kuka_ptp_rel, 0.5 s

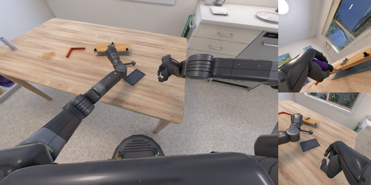R joints 101 58 -99 133 50 -62 99, 437 -130 172, 5 38 -93, 100 -8 2, 1, tips 17 35 106, 18 59 107, 7 43 74, -10 40 66, -21 39 60. L joints 55 8 -56 57 -55 -64 94, 745 160 118, 77 39 -51, -47 -19 -86, 23, tips 15 -25 124, 23 -62 125, 6 -63 125, -10 -43 56, -22 -42 51. Torso joints 242. Base. Head -3 53. Camera 109 -6 555, 53 -3 -85, -6 -100 0

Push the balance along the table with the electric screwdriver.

L: PTP_REL {A1 1.37, A2 -0.82, A3 0.11, A4 -3.64, A5 -0.39, A6 1.76, A7 1.67}
L: GRIP(7.7)
